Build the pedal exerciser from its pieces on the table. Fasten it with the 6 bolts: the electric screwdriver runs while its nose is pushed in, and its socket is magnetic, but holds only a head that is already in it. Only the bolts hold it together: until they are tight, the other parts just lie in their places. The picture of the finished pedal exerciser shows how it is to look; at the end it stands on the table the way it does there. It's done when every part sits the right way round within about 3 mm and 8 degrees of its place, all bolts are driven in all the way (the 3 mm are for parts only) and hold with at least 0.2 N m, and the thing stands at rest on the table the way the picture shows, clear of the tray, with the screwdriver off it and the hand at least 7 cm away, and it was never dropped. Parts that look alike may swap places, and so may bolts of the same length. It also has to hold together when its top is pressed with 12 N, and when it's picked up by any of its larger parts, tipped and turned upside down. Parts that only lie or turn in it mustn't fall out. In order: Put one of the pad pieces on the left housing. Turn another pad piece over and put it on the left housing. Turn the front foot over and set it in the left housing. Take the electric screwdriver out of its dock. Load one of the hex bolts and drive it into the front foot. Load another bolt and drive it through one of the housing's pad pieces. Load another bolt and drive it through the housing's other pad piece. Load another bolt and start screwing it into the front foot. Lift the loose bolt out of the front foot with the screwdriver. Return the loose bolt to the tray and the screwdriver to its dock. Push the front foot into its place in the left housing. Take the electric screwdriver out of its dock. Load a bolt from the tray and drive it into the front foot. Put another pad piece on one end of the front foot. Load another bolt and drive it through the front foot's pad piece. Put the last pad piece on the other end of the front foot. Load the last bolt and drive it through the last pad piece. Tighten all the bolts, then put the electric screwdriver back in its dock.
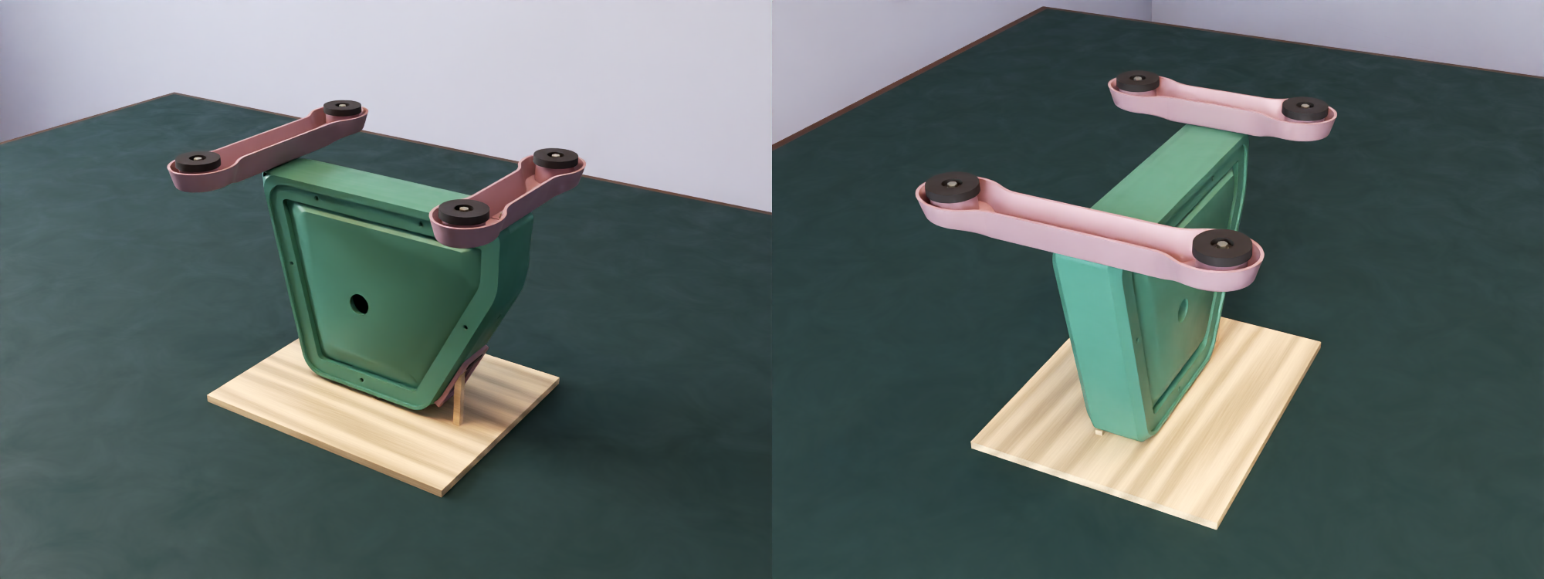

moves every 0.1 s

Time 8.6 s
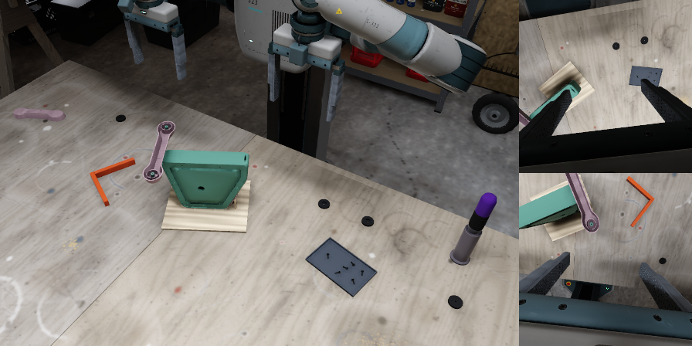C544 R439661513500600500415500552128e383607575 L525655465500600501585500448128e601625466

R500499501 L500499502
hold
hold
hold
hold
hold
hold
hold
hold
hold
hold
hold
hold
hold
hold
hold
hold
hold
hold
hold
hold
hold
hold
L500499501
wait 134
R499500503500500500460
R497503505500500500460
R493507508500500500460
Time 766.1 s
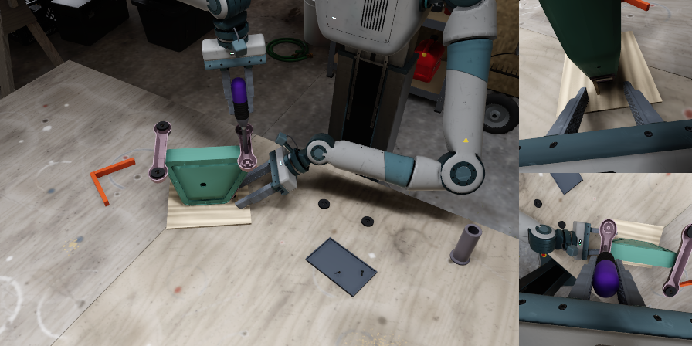C544 R492664475507600498401507491033e431605539 L487738476419559494493500600066e623698460

hold
R500505500
hold
hold
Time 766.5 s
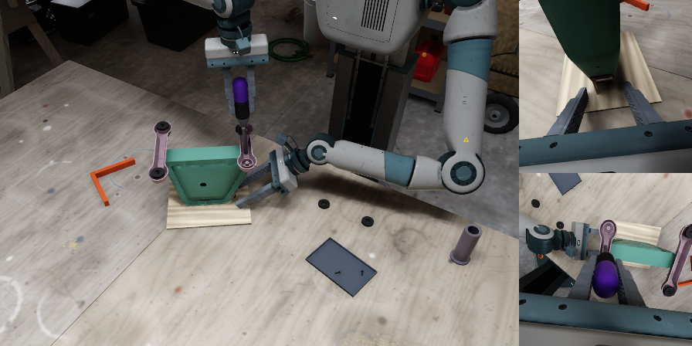C544 R492664475505600498400505491033e431605539 L487738476419559494493500600066e623698460

hold
hold
hold
hold
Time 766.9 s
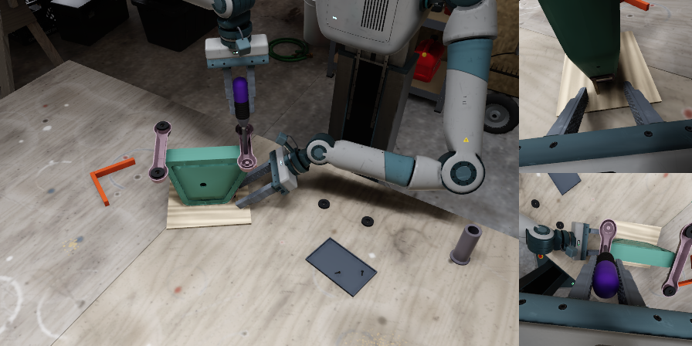C544 R492664475505600498400505492033e431605538 L487738476419559494493500600066e623698460

hold
hold
hold
hold
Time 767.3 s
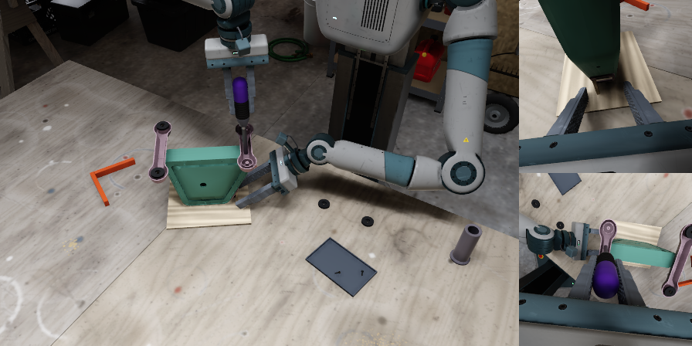C544 R492664475505600498401505491033e431605539 L487738476419559494493500600066e623698460

hold
hold
hold
hold
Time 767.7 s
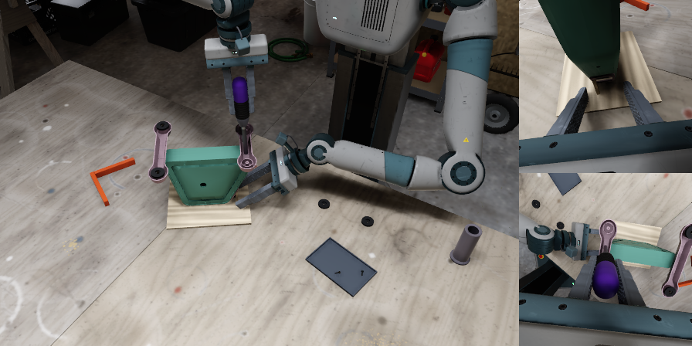C544 R492664475506600497401505491033e431605539 L487738476419559494493500600066e623698460

R500506500
R500505500
R500504500
R500502500
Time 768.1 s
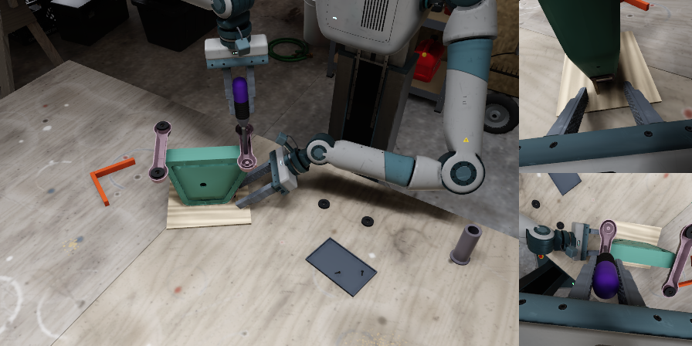C544 R492664475506600497401505492033e431605539 L487738476420559494493500600066e623698460

R500500500
R499497500
R498497500
R498497500
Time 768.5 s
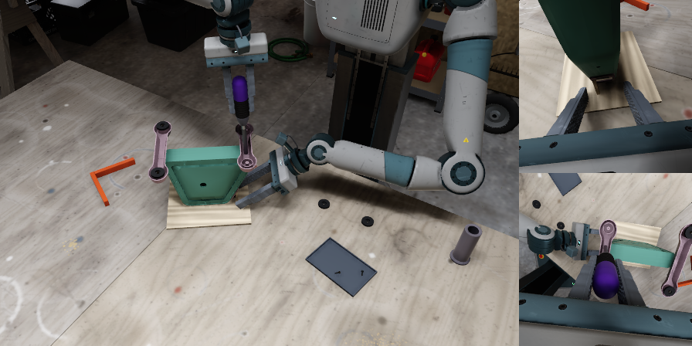C544 R492663475506600497401506491033e431605539 L487738476420559494493500600066e623698460

hold
hold
hold
hold
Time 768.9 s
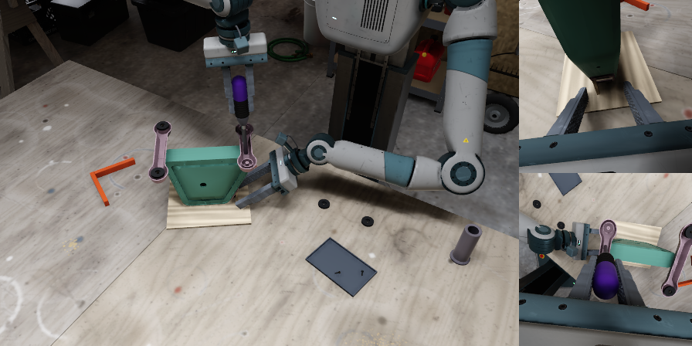C544 R492663475506600498401506491032e431605539 L487738476420559494493500600066e623698460

hold
hold
R499499500
R499498500
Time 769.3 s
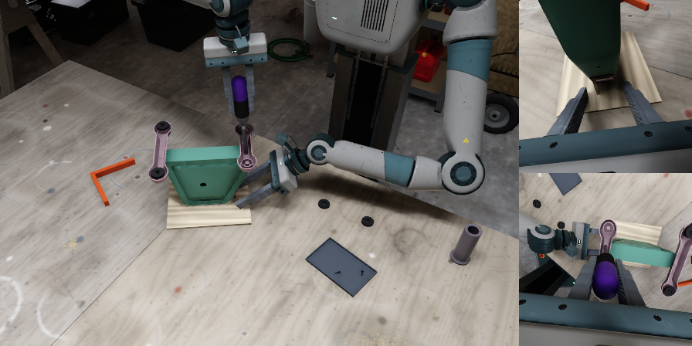C544 R492663475506600498401506492033e431605539 L487738476420559494493500600066e623698460

hold
hold
hold
hold
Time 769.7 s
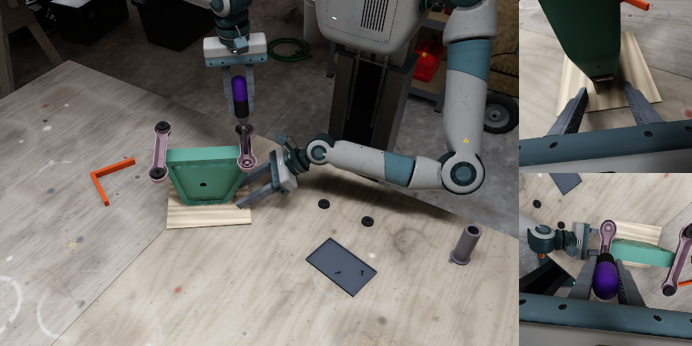C544 R492663475506600498401506492033e431605539 L487738476420559494493500600066e623698460

hold
hold
hold
hold
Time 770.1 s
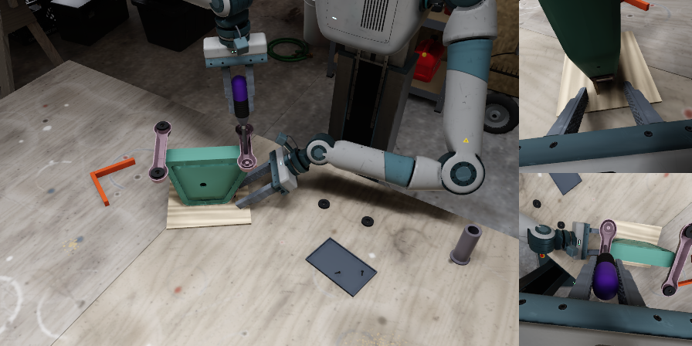C544 R492663475506600498401506492033e431604539 L487738476420559494493500600066e623698460

hold
hold
hold
hold
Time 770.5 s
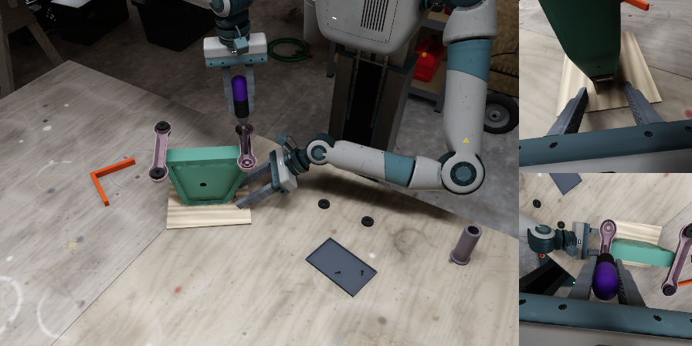C544 R492663475506600498401506492033e431604539 L487738476419559494493500600066e623698460

hold
hold
hold
hold
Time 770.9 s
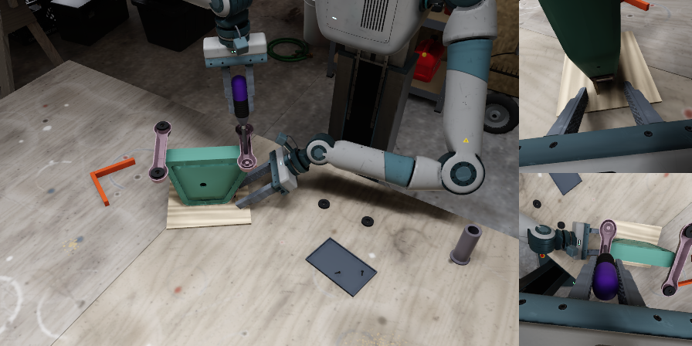C544 R492663475506600498401506492033e431604539 L487738476419559494493500600066e623698460

hold
hold
hold
hold
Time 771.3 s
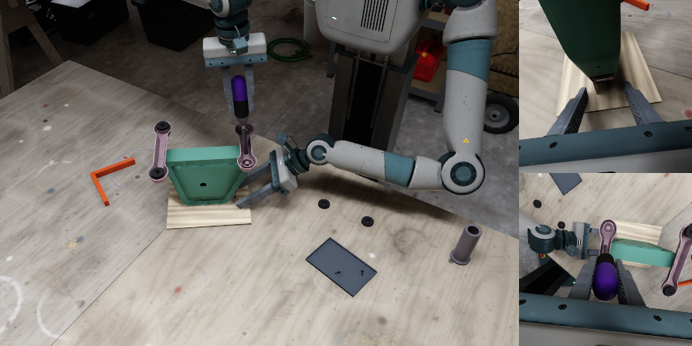C544 R492663475507600498401506492032e431605539 L487738476420559494493500600066e623698460

hold
hold
hold
hold
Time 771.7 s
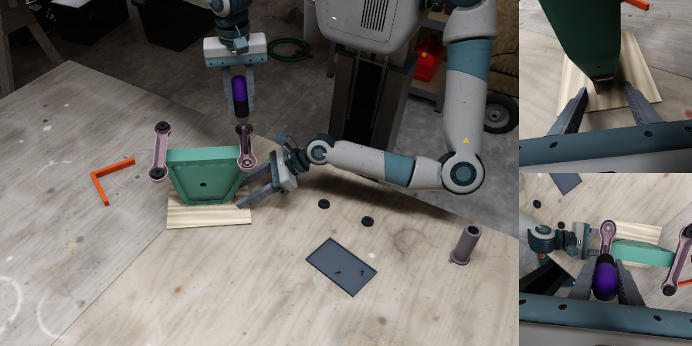C544 R492663475506600498401506492033e431604539 L487738476419559494493500600066e623698460

hold
hold
hold
hold
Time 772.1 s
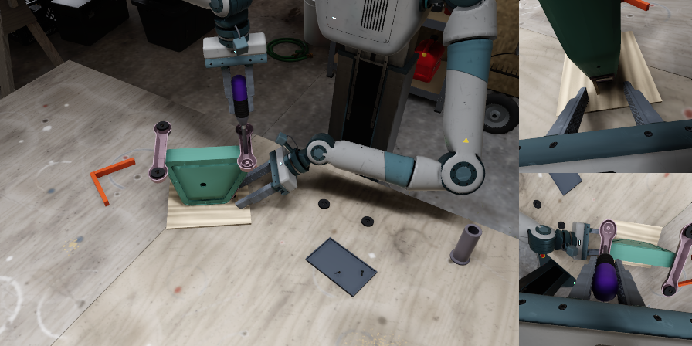C544 R492663475506600498401506492033e431605539 L487738476419559494493500600066e623698460

hold
hold
hold
hold
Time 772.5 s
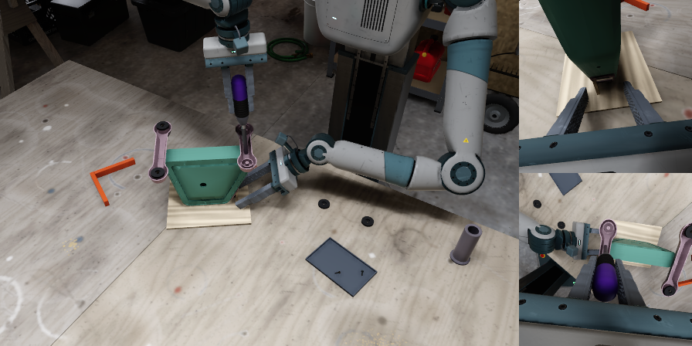C544 R492663475506600499401506492033e431605539 L487738476419559494493500600066e623698460

hold
hold
hold
hold
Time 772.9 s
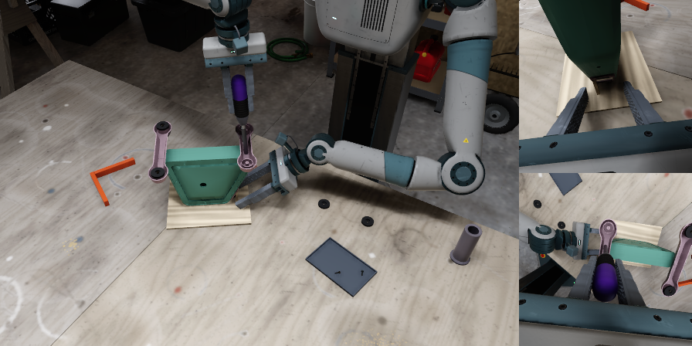C544 R492663475507600498401506492033e431605539 L487738476419559494493500600066e623698460

hold
hold
hold
hold
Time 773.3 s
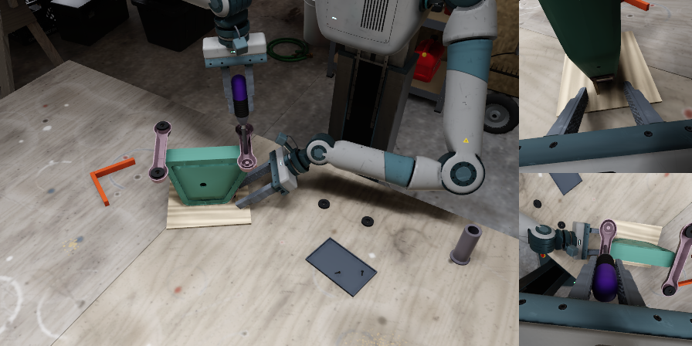C544 R492663475507600499401506492033e431605539 L487738476419559494493500600066e623698460

hold
hold
hold
hold
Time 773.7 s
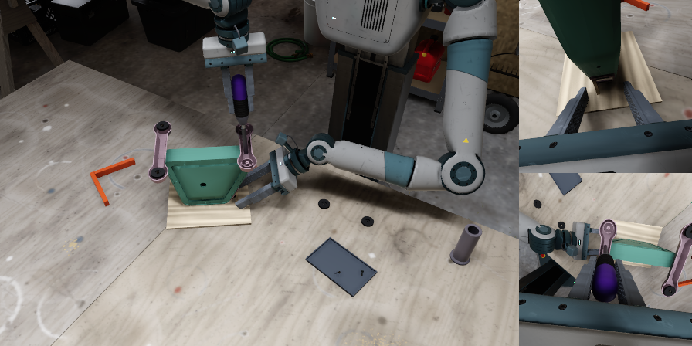C544 R492663475507600498401507492033e431605539 L487738476419559494493500600066e623698460

hold
R501499501503500500500
R502498501502500501500
R503498501502500502500
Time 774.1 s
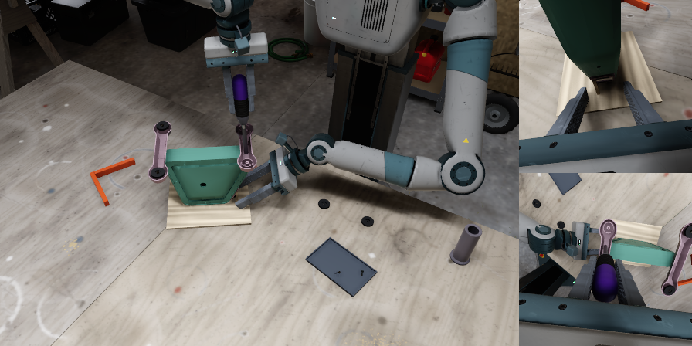C544 R492663475505600499400505492033e432604538 L487738476419559494493500600066e623698460

R504498501502500503500
R505499501502500504500
R505499501501500504500
R505499501
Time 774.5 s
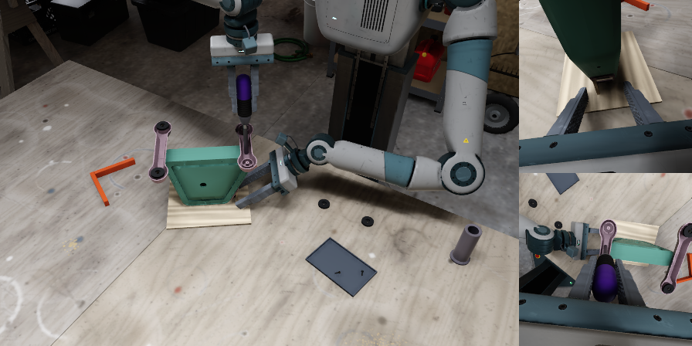C544 R493663475502600498400501492033e433603536 L487738476419559494493500600066e623698460

hold
hold
R501499501502500500500
hold
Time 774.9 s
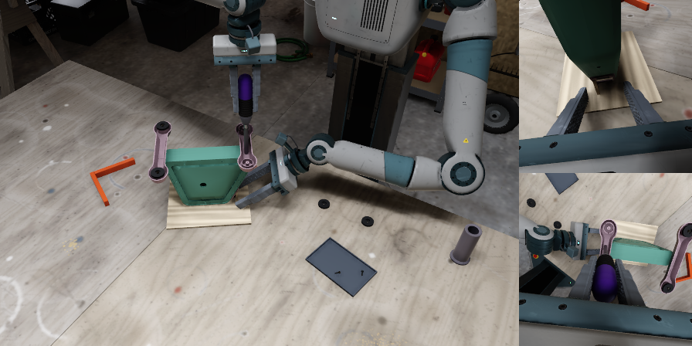C544 R494663475500600498400499492033e434602535 L487738476420559494493500600066e623698460

hold
hold
R500499501
hold
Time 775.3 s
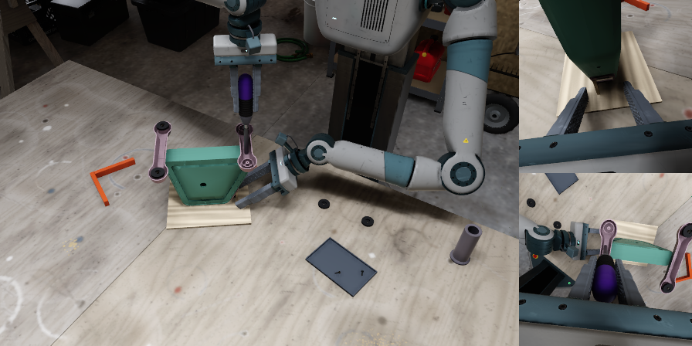C544 R494663475500600498400499492033e434602535 L487738476420559494493500600066e623698460

R500500501
R500499502
hold
hold
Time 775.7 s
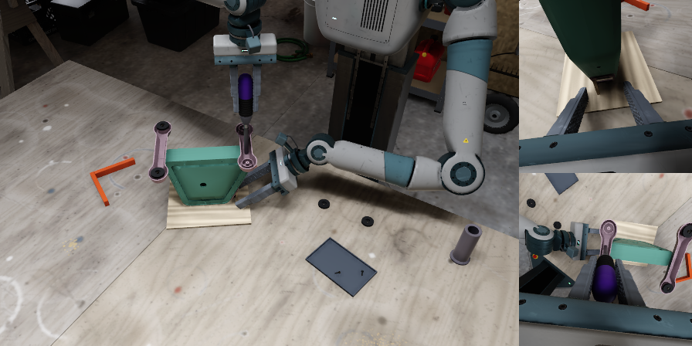C544 R494663475500600497400499492033e434602535 L487738476419559494493500600066e623698460

hold
hold
hold
hold
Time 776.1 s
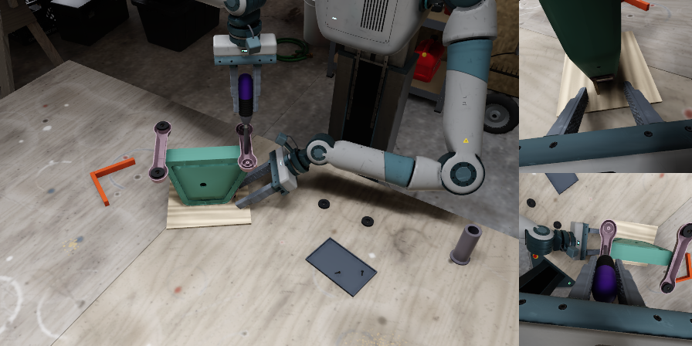C544 R494663475500600498400499492032e434602535 L487738476419559494493500600066e623698460

hold
hold
hold
hold
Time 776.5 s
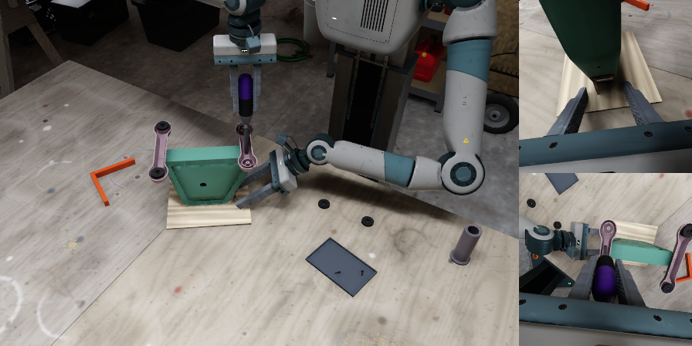C544 R494663475500600498400499492033e434602535 L487738476419559494493500600066e623698460

hold
hold
hold
hold
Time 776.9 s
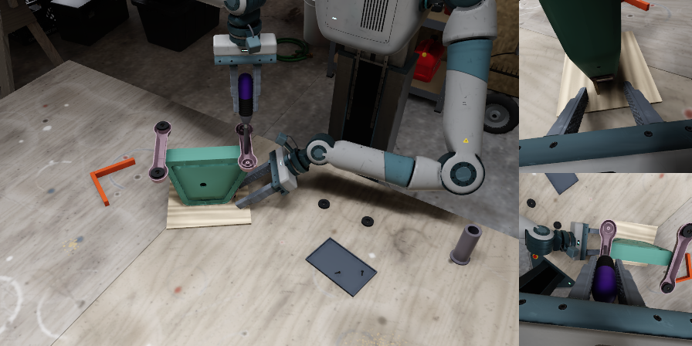C544 R494663475500600498400500492033e434602535 L487738476419559494493500600066e623698460

hold
hold
hold
hold
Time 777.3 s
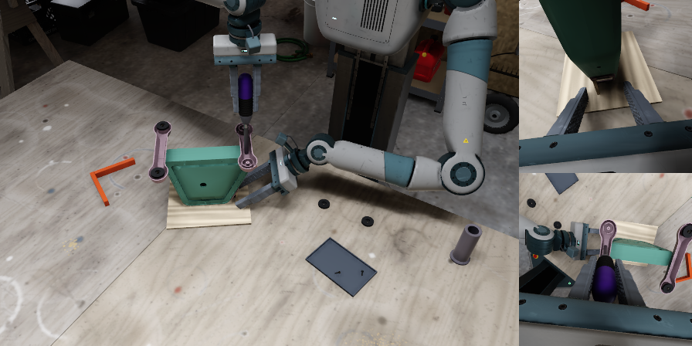C544 R494663475500600498400500492033e434602535 L487738476419559494493500600066e623698460

hold
hold
hold
R500502501
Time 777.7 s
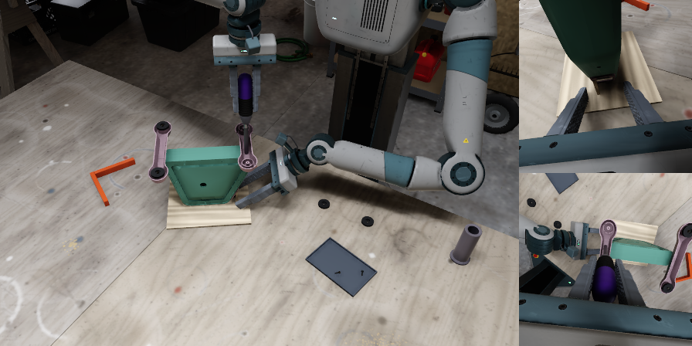C544 R494663475500600499400500492033e434602535 L487738476419559494493500600066e623698460

R500506502
R500509501
R499511501
R499510500
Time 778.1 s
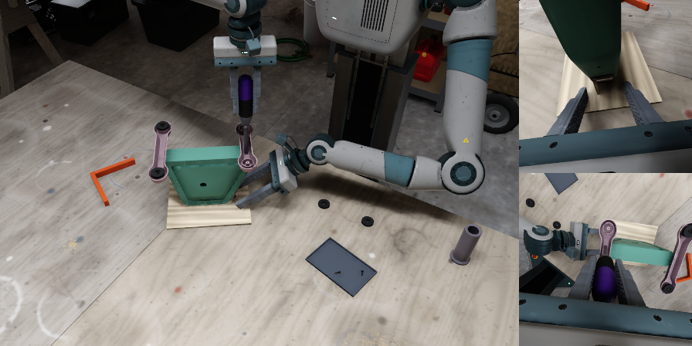C544 R494664475499600498400499492032e434603535 L487738476419559494493500600066e623698460

R500508501
hold
R500508501
R499507502
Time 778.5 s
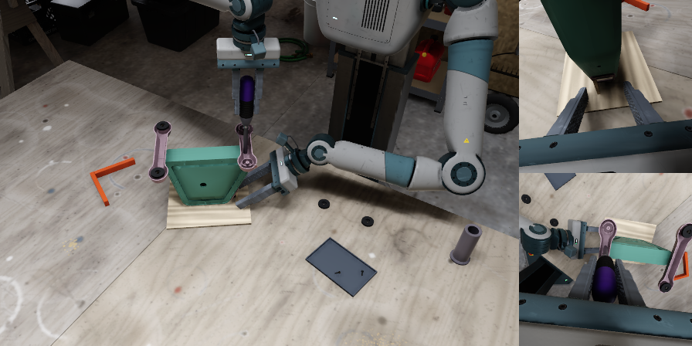C544 R494664474496600501401496491033e435602533 L487738476419559494493500600066e623698460

hold
hold
hold
R498503502
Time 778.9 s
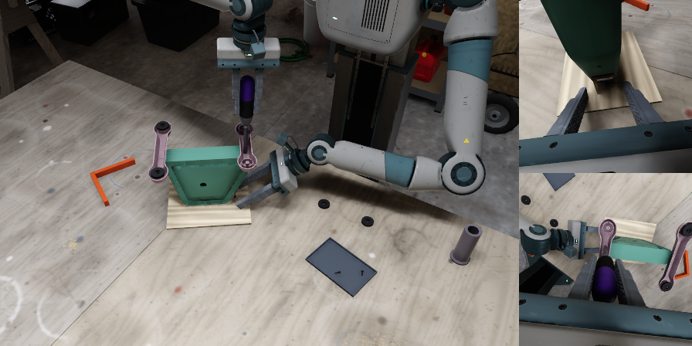C544 R494664474496600501400496492033e435602533 L487738476419559494493500600066e623698460

R498499502
R498498502
hold
hold
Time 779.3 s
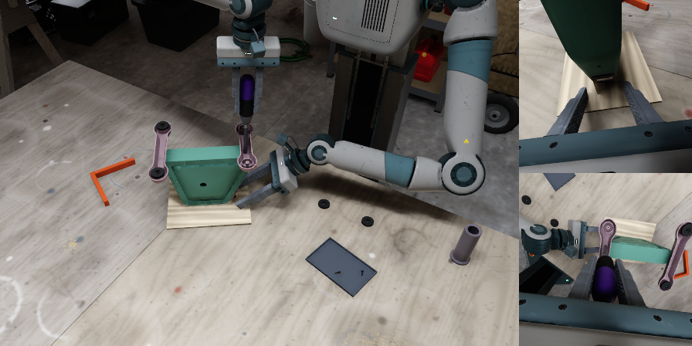C544 R494663474496600501400496492033e435602533 L487738476419559494493500600066e623698460

hold
hold
hold
hold
